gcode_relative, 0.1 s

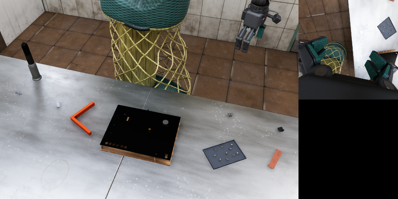R 616 -156 1090, 0 0 -100, 0 -100 0, 112. Base. Camera 935 -1127 1762, -45 52 -73, 76 65 0

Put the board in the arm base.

G91 G1 X3.8 Y-2.2 Z1.9 A0.0 B0.0 C0.3 S106.9
